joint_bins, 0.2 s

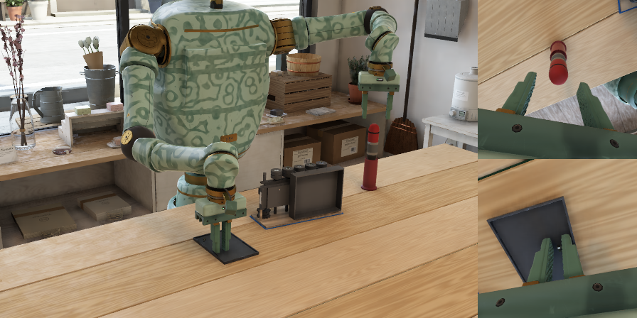R joints 48 24 -29 72 79 -123 -116, 560 -285 19, 0 0 -100, -8 -100 0, 13. L joints 120 63 -111 113 129 -102 39, 450 314 230, 0 1 -100, -65 -76 -1, 56. Torso joints 296. Base. Camera 1655 -979 680, -78 53 -32, 56 83 1

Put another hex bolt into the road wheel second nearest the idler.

127 128 128 127 126 131 126 31 128 128 128 128 128 128 128 129 128 128 128 128
